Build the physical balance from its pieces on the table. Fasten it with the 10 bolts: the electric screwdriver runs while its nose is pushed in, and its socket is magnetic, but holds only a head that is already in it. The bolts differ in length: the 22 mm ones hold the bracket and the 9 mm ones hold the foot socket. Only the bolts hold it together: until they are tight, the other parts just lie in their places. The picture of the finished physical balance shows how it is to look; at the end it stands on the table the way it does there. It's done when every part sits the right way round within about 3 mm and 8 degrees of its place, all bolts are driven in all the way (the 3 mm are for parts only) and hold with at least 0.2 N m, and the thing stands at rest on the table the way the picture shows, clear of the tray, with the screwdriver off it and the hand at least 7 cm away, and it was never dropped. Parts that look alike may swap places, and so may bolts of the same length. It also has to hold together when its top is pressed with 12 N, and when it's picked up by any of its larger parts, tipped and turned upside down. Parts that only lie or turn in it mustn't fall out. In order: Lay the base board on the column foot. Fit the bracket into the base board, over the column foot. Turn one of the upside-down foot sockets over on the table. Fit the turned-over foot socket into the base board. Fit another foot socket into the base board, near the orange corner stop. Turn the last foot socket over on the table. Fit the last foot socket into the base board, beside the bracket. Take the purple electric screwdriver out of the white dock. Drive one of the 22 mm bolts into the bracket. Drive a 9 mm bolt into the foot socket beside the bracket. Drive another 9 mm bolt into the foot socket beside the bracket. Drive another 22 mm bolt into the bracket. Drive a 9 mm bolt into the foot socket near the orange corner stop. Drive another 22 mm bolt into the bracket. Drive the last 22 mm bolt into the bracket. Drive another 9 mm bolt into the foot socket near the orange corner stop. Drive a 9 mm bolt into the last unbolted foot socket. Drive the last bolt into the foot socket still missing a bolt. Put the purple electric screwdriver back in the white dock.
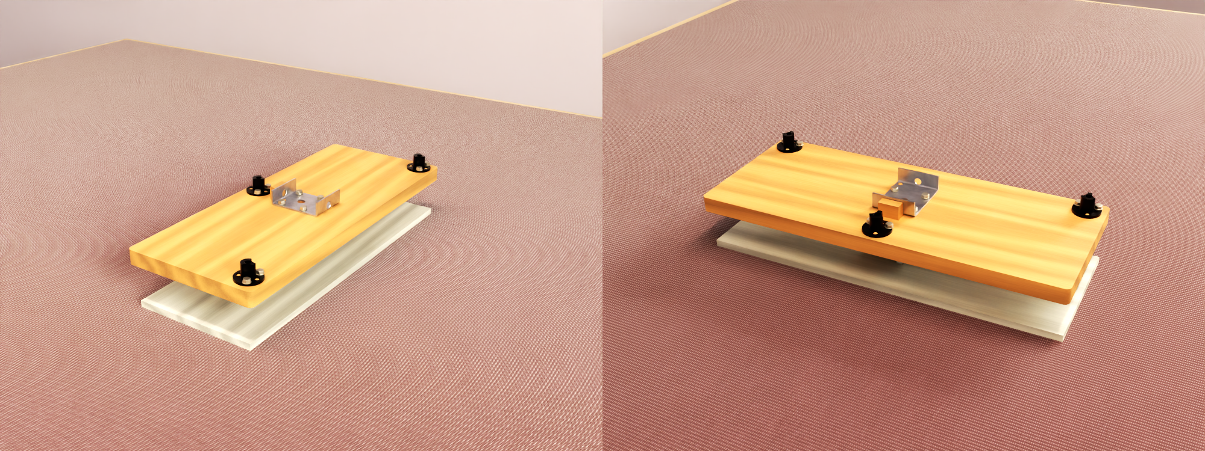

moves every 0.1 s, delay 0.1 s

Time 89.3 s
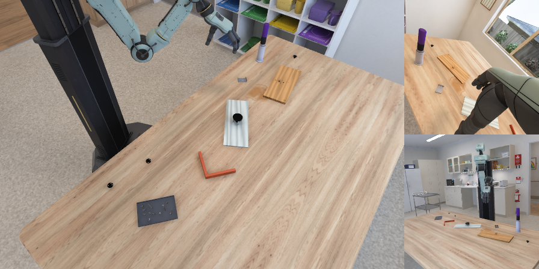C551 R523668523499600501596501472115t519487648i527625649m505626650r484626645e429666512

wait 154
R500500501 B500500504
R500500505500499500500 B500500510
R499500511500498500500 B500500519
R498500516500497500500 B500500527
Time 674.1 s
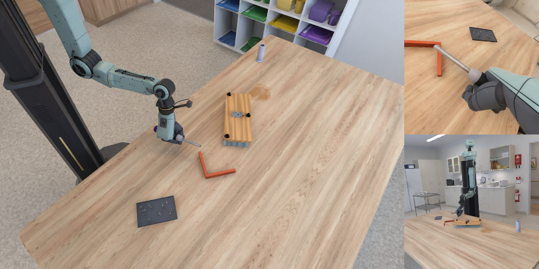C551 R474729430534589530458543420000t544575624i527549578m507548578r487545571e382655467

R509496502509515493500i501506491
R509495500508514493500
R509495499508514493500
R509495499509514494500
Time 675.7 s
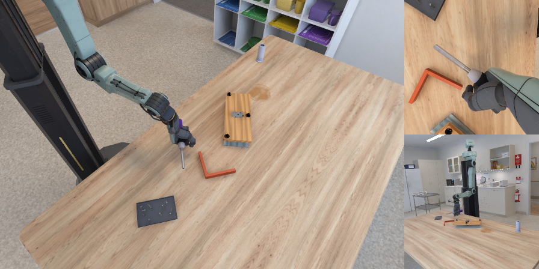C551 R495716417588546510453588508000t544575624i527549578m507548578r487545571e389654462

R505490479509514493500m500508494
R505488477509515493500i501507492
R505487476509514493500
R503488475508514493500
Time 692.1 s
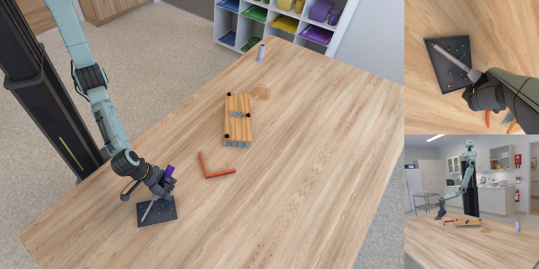C551 R477724355584546470476579557000t544575624i527549578m507548578r487545571e400646431

R498501499
R498500496501500501500
R498500495
R498499495500500499500r499506494
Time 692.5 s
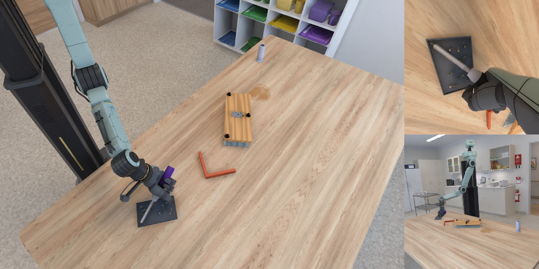C551 R477724354583547471475579556000t544575624i527549578m507548578r487545571e401645430

R498497496497503494500i501507492
R499494496494507489500
R498493497492508487500
R497492497492508486500
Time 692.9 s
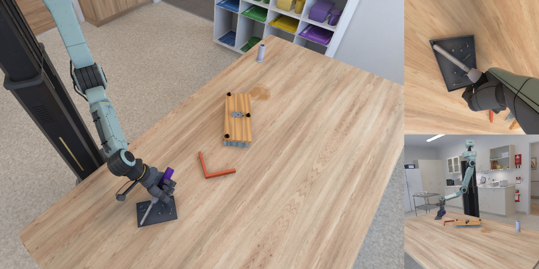C551 R477722352586533461490586551000t544575624i527549578m507548578r486545570e396648435

R498492496493508486500m501508494
R498493496493508487500r500506495
R496493497492508487500
R495492498492508486500
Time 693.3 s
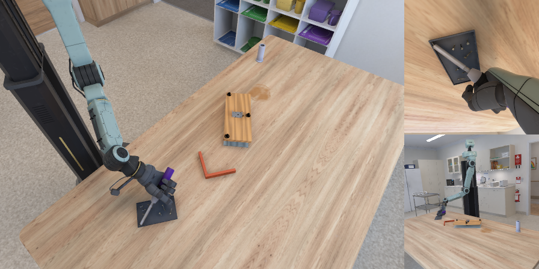C551 R476717349585511448513591540000t544575624i527549578m507548578r487545570e392651443

R495492498492508486500
R495493498492508486500
R495493498492508487500
R494494499492508488500m499508494
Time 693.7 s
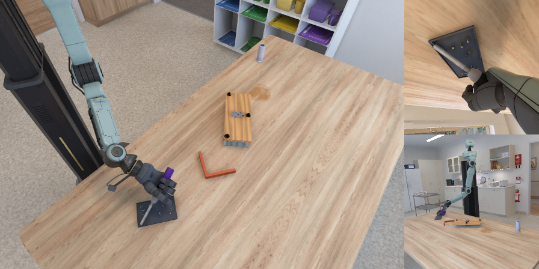C551 R474713348578487438536590526000t544575624i527549578m508548578r487545570e389653449

R494494500493507488500i500507492
R494494500494507489500
R495494500494506490500
R495495500494506490500
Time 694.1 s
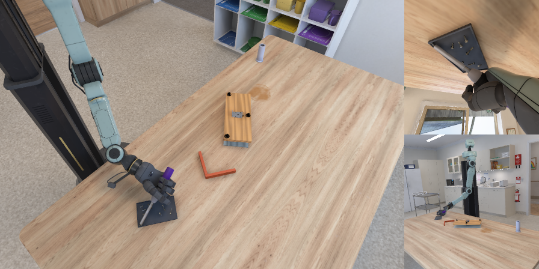C551 R472709348567468433553584513000t544575624i527549578m507548578r487545570e389653450

R495495499494506490500
R496495497496504494500
R497495496
R498496498
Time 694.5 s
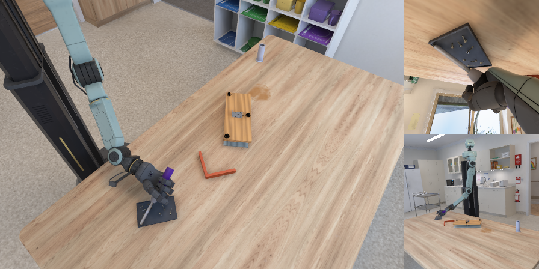C551 R470707347559458431562579505000t544575624i527549578m507548578r487545570e389653449

R499498500
R502500501501497505500m500508493
R504501502504495509500
R505501502505494511500i501507492
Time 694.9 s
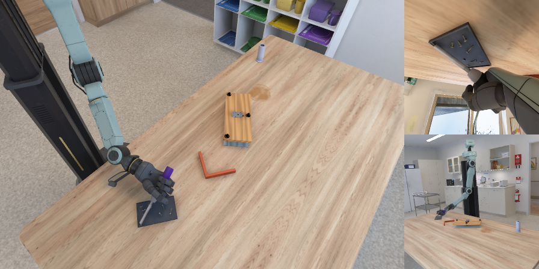C551 R471707348564463432557582509000t544575624i527549578m507548578r487545570e388653451

R505502502506494511500
R505503501507494510500
R505505502507493511500
R505506502508493512500r499507496
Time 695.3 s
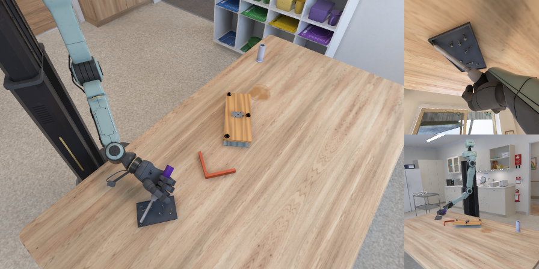C551 R473710349575480437542588522000t544575624i527549578m507548578r487545570e388653452

R504506502508493513500
R503506502509492514500
R503506502509492514500
R504506502509492514500m501508494
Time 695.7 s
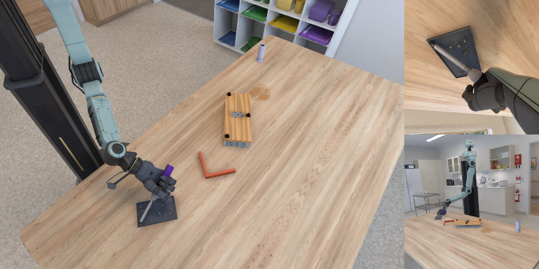C551 R475714351583503445521591536000t544575624i527549578m507548578r486545571e390652448

R505506503509492514500r500506495
R505506503509492514500
R504507505509491514500
R503506505509491514500
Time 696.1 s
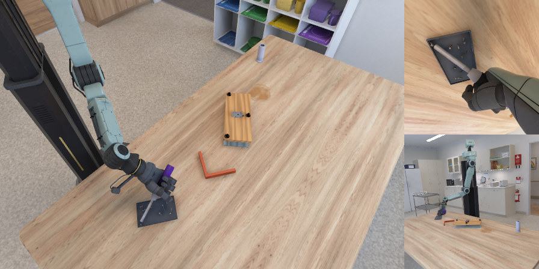C551 R477718353586527457497587549000t544575624i527549578m508548578r487545571e394650440

R502506505509492514500m500508494
R501505505509492514500
R501503505506494510500r499506495
Rm499508493
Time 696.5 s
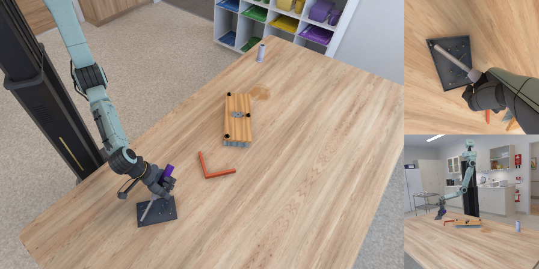C551 R477722355584546470477579556000t544575624i527549578m508548578r487545571e399646432

R501500502
R500499501501499501500
hold
hold
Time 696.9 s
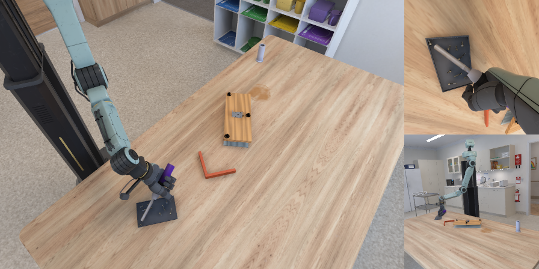C551 R477722355584547471475579557000t544575624i527549578m507548578r487545571e400646431

hold
Ri501506491
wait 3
Rm500508494
hold
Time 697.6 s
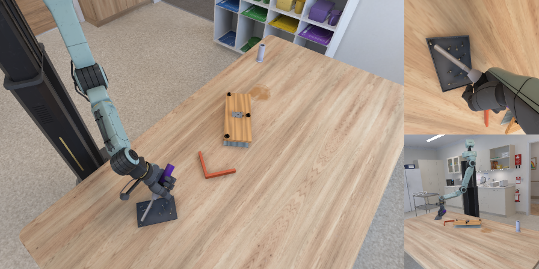C551 R477722355584547471475579557000t544575624i527549578m507548578r487545571e400646431

hold
hold
Ri501507492
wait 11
Ri500507492
hold
hold
hold
hold
Rr500505494
hold
Ri501507492
hold
Rr500506495
hold
hold
hold
hold
hold
Rr499506495
hold
R500494497501503499500
R501487493501506496500
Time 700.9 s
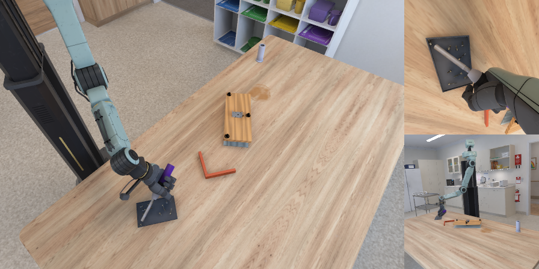C551 R477722355584547471476579557000t544575624i527549578m507548578r487545570e400646431

R502482489502509492500
R502482486503512490500
R501484485503513489500
R499485483503513488500
